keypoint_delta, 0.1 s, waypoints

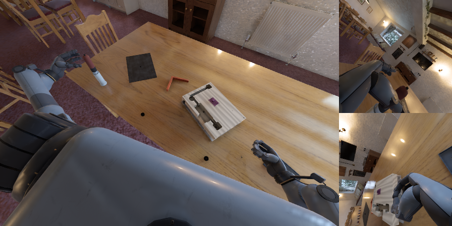R 378 527 122, -75 -1 67, 55 57 62, 0, tips 18 39 107, 24 50 109, 6 43 72, -13 41 64. L -516 430 567, 88 9 46, 46 2 -89, 96, tips 17 13 122, 29 -106 123, 6 -107 124, -18 -107 121. Base. Head 21 62. Camera 647, 0 88 47, 100 0 0

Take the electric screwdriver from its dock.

R500500500501500500501500500t500500500i500500500m500500499r500500500 L502528497499496506494496503t500500500i500500500m500501500r500500500 B500500500
